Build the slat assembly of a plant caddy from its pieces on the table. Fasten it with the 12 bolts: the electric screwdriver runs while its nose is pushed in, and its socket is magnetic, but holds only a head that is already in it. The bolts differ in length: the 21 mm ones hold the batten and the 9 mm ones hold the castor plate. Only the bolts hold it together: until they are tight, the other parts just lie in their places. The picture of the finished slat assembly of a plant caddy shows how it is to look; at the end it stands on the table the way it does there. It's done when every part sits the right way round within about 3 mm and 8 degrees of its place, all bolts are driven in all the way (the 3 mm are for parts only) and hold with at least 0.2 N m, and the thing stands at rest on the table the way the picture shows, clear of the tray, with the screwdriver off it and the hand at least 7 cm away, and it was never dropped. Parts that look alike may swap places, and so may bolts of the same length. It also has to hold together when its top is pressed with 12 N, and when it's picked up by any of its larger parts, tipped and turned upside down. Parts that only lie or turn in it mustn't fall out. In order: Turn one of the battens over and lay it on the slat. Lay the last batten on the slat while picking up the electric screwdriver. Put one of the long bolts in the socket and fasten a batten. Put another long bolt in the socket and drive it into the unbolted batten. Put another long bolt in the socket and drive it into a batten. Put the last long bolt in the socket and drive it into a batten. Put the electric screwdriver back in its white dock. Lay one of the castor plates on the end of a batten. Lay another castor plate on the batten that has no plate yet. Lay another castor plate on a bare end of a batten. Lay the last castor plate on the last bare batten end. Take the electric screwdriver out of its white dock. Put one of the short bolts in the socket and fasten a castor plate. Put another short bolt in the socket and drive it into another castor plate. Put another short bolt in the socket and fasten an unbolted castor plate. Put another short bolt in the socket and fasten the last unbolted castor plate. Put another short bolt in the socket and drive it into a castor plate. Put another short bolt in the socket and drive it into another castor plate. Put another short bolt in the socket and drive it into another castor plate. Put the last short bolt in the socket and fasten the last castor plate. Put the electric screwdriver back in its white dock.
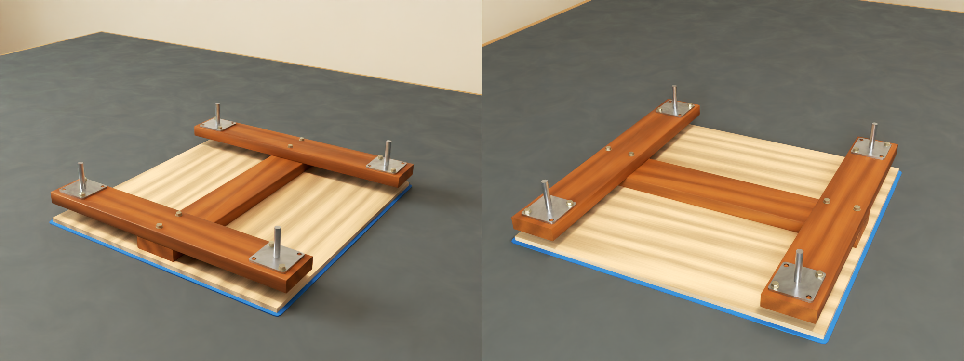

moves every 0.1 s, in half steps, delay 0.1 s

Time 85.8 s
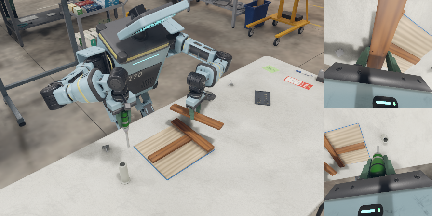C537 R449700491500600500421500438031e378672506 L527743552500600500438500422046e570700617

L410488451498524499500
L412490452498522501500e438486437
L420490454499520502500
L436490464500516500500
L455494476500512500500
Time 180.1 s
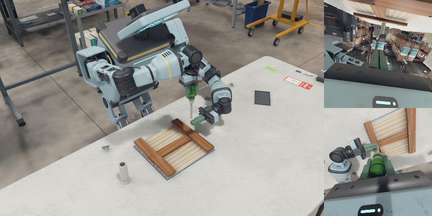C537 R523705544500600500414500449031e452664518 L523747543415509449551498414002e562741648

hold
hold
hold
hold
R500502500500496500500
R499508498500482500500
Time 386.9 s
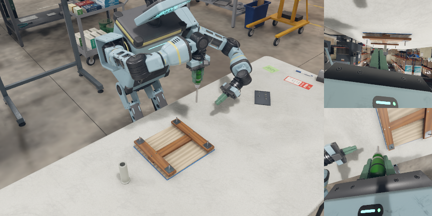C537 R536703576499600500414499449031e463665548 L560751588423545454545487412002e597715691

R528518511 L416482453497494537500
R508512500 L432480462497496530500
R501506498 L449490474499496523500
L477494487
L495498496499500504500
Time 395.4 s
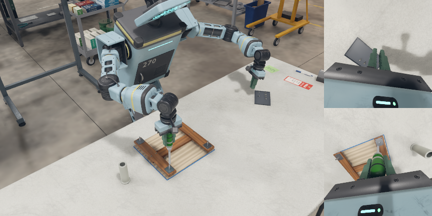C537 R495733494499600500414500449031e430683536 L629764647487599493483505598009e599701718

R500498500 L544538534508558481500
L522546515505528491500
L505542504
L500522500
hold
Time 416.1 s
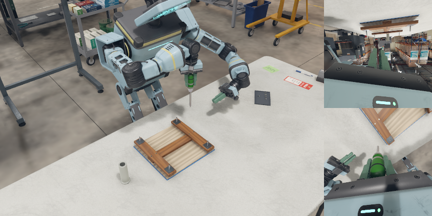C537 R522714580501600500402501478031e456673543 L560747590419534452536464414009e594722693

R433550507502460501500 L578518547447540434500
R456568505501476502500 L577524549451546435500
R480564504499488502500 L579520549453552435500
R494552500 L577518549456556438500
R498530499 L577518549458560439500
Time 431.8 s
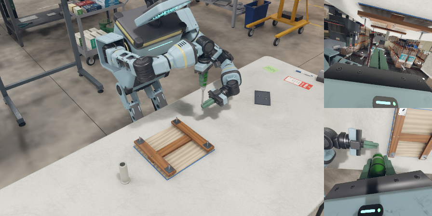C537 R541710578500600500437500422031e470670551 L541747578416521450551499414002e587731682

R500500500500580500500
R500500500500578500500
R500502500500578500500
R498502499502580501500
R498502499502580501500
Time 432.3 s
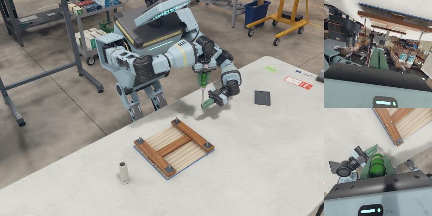C537 R541710578500600500401500486031e470668551 L541747578416521450551500414002e586731682

R499500502500578500500
R499500502500552500500
hold
R500502500500488500500
R500502500500468500500
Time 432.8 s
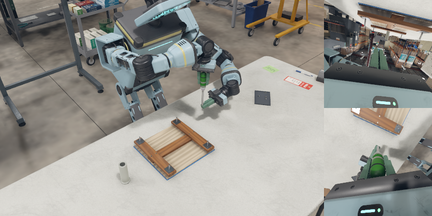C537 R541710578501600500405501530031e470668551 L541747578416521450551499414002e587731682

R500502500500472500500
hold
hold
hold
Re504522499
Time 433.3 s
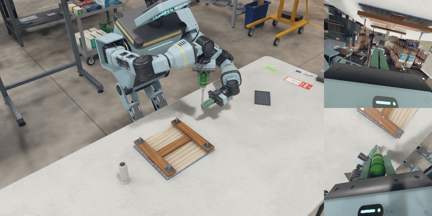C537 R541710578500600500401500515031e470668551 L541747578416521450551499414002e587731682

R500500500500510500500
R500502500500528500500
R499500502500512500500
R499502502500466500500 L500498500
R500502500500432500500
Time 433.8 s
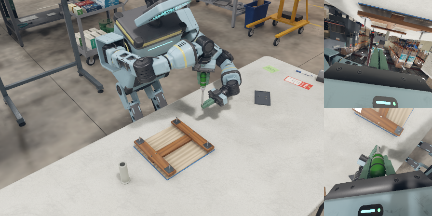C537 R541710578500600500402501521031e470670551 L541747578416521450551499414002e587731682

R500502500500422500500
R500502500500420500500
R500502500500420500500
R500500500500420500500
R500500500500422500500
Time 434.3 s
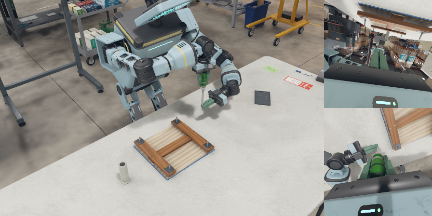C537 R541710578500600500414500449031e470672551 L541747578416521450551499414002e587731682

R499502502500420500500
R500502500500432500500
R501500502500464500500
R499498502500498500500
R500500500500524500500
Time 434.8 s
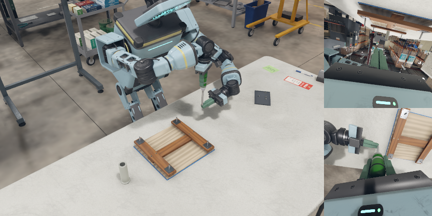C537 R541710578500600500452500413031e471673551 L541747578416521450551499414001e587731682

R500500500502532499500
R500500500502522501500
hold
hold
hold
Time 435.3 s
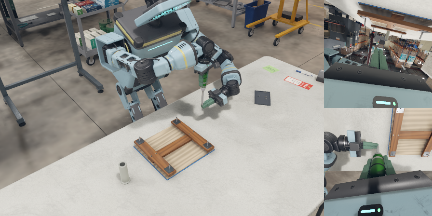C537 R541710578500600500437500422031e471673551 L541747578416521450551499414001e586731682

Le504494501
hold
hold
hold
L500500500500500500514
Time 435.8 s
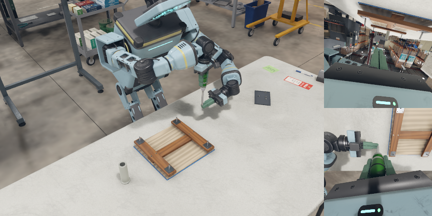C537 R541710578500600500437500422031e471673551 L541747578416521450551500414001e587731682

L500500500500500500507
R500496500
R500486500
R500474500e496472501
R500478500 Le500500500
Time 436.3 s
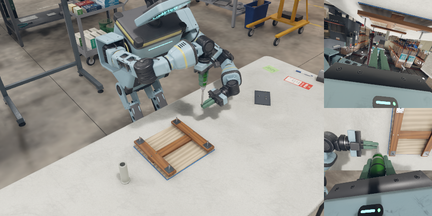C537 R541709578500600501437500422031e471672552 L541747578416521450551500414005e587731682

L500500500
hold
hold
hold
hold
L503498503500498500504
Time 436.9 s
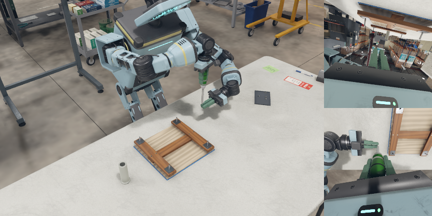C537 R541707578500600501437500422031e470668552 L541747578416521450551500414005e587731682

R500496487500502500500e494488498 L519494512
R502494471500506500500e489476496 L541492523499500498500
R504506447501512498500 L560496535488506486500e518482531
R505520424498516499500 L571500547474512469500
R507524410498520499500 L579502549457518449500
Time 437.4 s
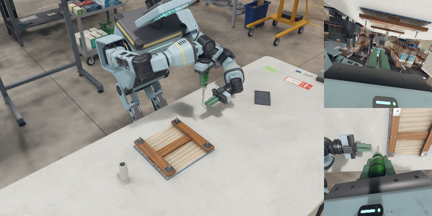C537 R541707574500600501435500424031e468666551 L547746582416522450551497414009e590729687

R507540408500520500500 L576526553449528436500
R507530408500520500500 L578518551441536432500
R505530409500520500500 L578518551443540432500
R504532411498520499500 L578520553447544434500e516470530
R505534416498520499500 L579520556450548432500
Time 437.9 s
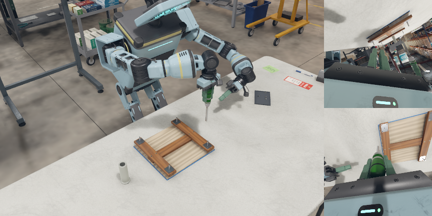C537 R544716547500600501421501439031e467670549 L570749597424547455506436424009e594722697

R504546439498514499500 L580518554451554435500
R502562465498508499500 L578518553454560438500
R502560486 L578520553458564439500
R501548496 L580520554460566440500
R502526501 L582516554463570443500
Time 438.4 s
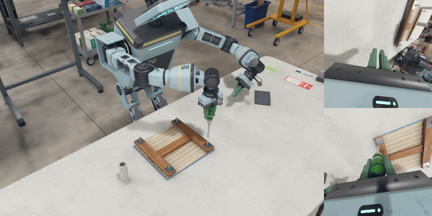C537 R545730532500600500414500448031e469677550 L592755612440571464433431474009e597716704

L582516554468574446500
R500498500 L580516554472578448500e509474513
L582516554476580449500
L582516554481582452500
L579516556484584455500
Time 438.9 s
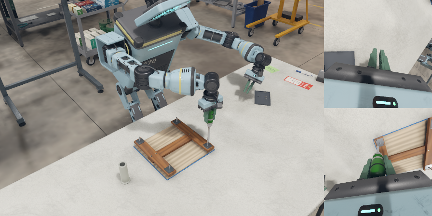C537 R545733532501600500414500448031e469679550 L614759628461589477416476548009e599710708

L579516556488586457500
L582514554494588458500
L582514554499590462500
L580516554502590465500
L571524549505582470500
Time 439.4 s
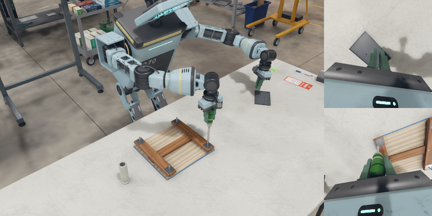C537 R545733532501600500414500448031e469679550 L637764643485599491476505597009e600706710

L559532539507568477500
L535542523506538487500
L511544505e498508493
L500530500501502498500
hold
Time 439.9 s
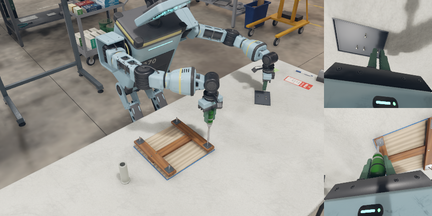C537 R545733532501600500414500448031e469679550 L649773652500600500525500597009e600707710

hold
hold
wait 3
L500500500
R498500501
R494506505
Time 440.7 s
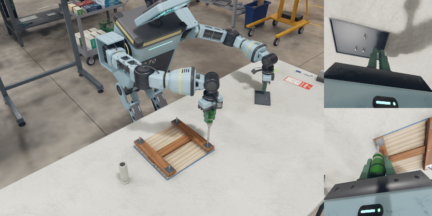C537 R545733532501600500414500448031e469679550 L649774652500600500526500597009e599707710

R495510503
R498508501
R500506500
R500504500
R499504502
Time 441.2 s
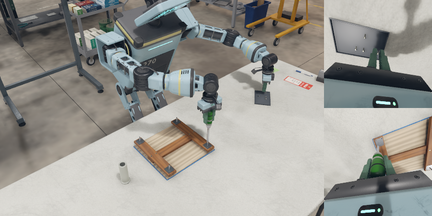C537 R544736533501600500414500448031e468680549 L649774652500600500526500597009e600707710

R499502502
R500502500
hold
hold
hold
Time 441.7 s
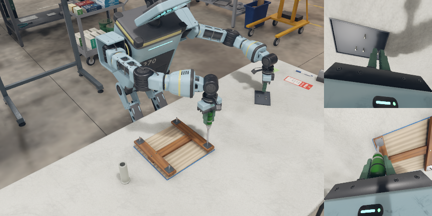C537 R544736533500600500414500448031e468681549 L649774652500600500526500597009e599707710

hold
hold
hold
R500500500
R502502501
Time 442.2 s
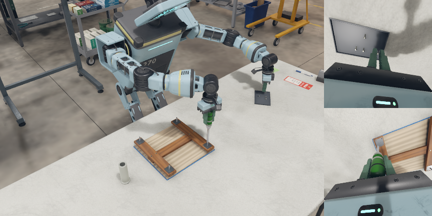C537 R544736533501600500414500448031e468681549 L649774652500600500526500597009e599707710

hold
R499504502
hold
R498502501502500501500
hold
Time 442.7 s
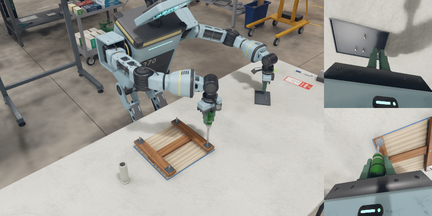C537 R544737533501600499414500448031e468681549 L649774652500600500526500597009e599707710

hold
R498502499
hold
R499502498
R501502498
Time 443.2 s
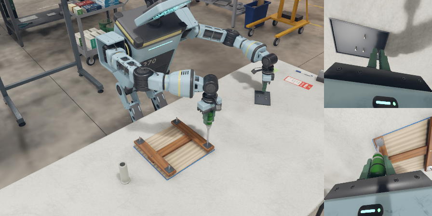C537 R544737533501600500414501448031e468681549 L649774652500600500526500597009e599707710

R502502501
R499500502
hold
hold
hold
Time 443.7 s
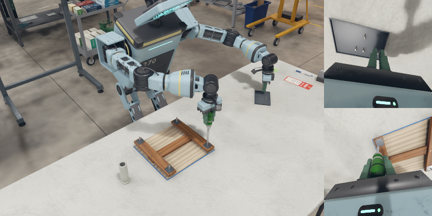C537 R544737533501600500414500448031e468681549 L649774652500600500526500597009e599707710

hold
hold
R499502502
R499504502
R499508502
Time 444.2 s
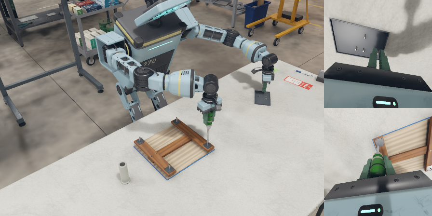C537 R544737533501600499414500448031e468681549 L649774652500600500526500597009e600707710

hold
R500508500
R500510500
hold
hold
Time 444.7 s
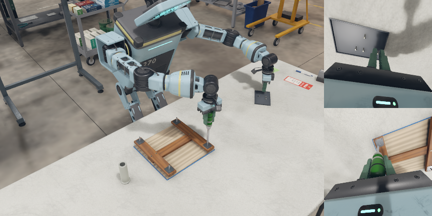C537 R544737533501600499414500448031e468681549 L649774652500600500526500597009e599707710

hold
hold
hold
Re500518500
R499508502
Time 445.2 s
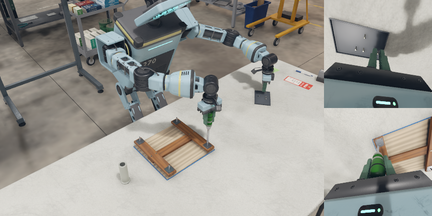C537 R544737533500600499414500448031e468681549 L649774652500600500526500597009e599707710

R499510502
hold
L502510499
R500510500 L504522499499500502500
L502522501
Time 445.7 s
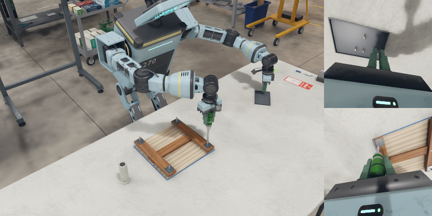C537 R544738533501600499414500448031e468683549 L649775652500600500526500597009e600707710

R500510500 L502510501
hold
hold
R499510502
L500502500
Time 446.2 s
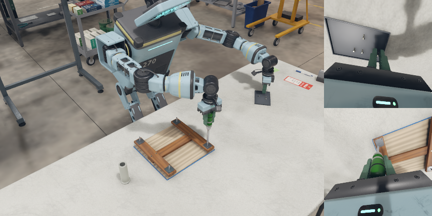C537 R544738533500600499414500448031e468684549 L650778652499600499526501597009e599708708

R500510500 L500506500
L500510500
R500510500 L501512498
L501510498
R499510502 L500500500
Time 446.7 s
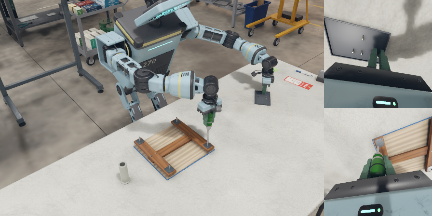C537 R544738533501600499414500448031e468684549 L650779652500600499526501597009e599709708

hold
R500510500
hold
hold
hold
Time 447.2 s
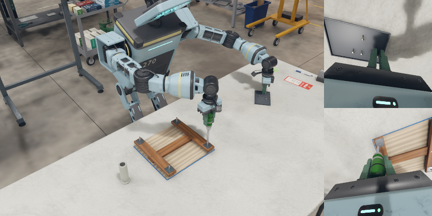C537 R544738533500600499415500448031e468684549 L650779652499600499526501597009e599709708

L501502498500500500492
hold
hold
R500512500 L501500498
hold
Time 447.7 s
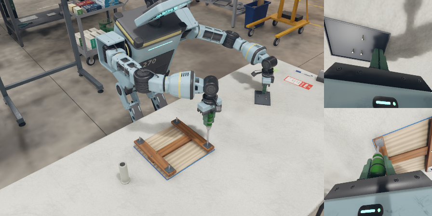C537 R544738533500600499414500448031e468684549 L650779652500600499526501597002e599709708

hold
hold
hold
hold
hold
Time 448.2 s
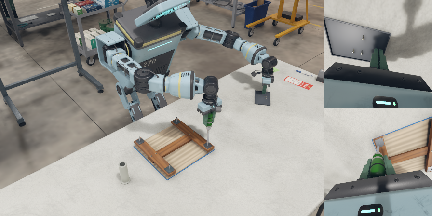C537 R544739533500600499414500448031e468684549 L650779652500600499526501597002e599709708

R499504502 L502494499
R499486502 L502476499
R499464502 L497454497500498500500
R499438504 L488438492499490502500
R498420514 L472438483498474508500
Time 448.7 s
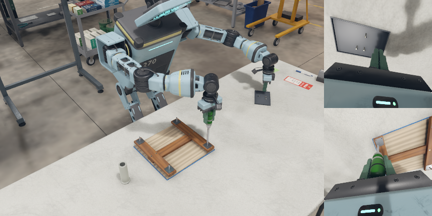C537 R544733533500600500414500448031e468682549 L649772651500600499524501597002e600707709

R497430537 L445458466494446519500
R497444558 L425478452494422527500
R496454574 L417490443496414532500
R496456582 L413490442500414535500
R496458587 L413490444503414539500e496512493
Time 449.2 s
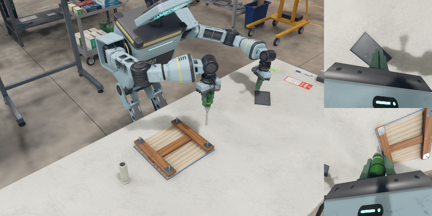C537 R543718545500600500414500448031e466674548 L634763641484598491471504595002e600707710

R496458587 L413488444509414540500
R497460585 L413488444514416544500
R496462582 L413490444515420546500
R496458580e512462516 L415488443519422548500
R497470572502500501500e512458516 L413488442525424549500
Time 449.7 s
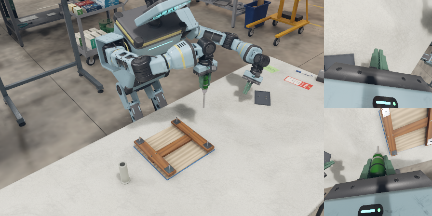C537 R542706570500600500414500448031e468668550 L608760624458587475413469538002e598712707

R499494544 L415486444530428551500e497520482
R499518518 L414488446534430554500
L420480442534432554500
L415490444538436560500
L417482443540440560500
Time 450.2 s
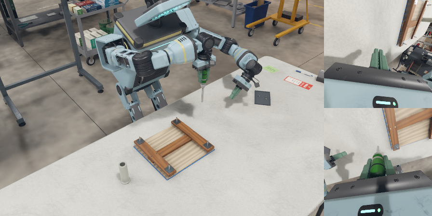C537 R541706578500600501414500448031e470663552 L584756608438570463438428468002e596718702

R500498500 L418484446544446560500
L416486447548450563500
L416484447550452563500e484522470
L416482445551458564500
L419482444553462565500
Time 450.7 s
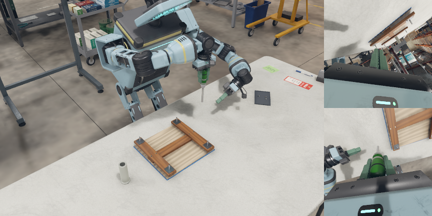C537 R541705578500600500414500448031e469663552 L562751592424546455509438422002e592726694

L420486446555468565500
L425484450550472561500
L438486462541480550500e484518472
L460490475529488536500
L483494488516494517500
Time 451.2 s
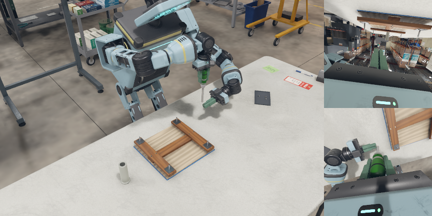C537 R541706578500600500414500448031e469663552 L543747579416523450550494414002e586732684

hold
L500500500
L500500500
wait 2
R500500500500498500500
R501508498500486500500
